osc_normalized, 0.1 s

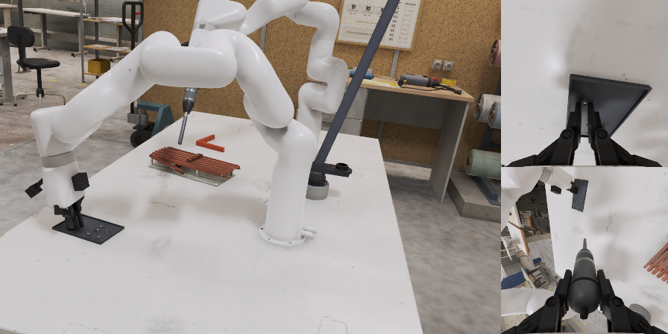R 396 128 354, -6 65 -76, 7 -76 -65, 35. L 568 503 31, -22 0 -98, 0 -100 0, 9. Camera -16 1429 593, 15 -93 -35, -97 -20 10

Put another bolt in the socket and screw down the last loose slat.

[0.000, 0.000, 0.000, 0.000, 0.000, 0.000, 0.55, -0.002, -0.002, 0.003, 0.000, 0.005, 0.000, 0.78]
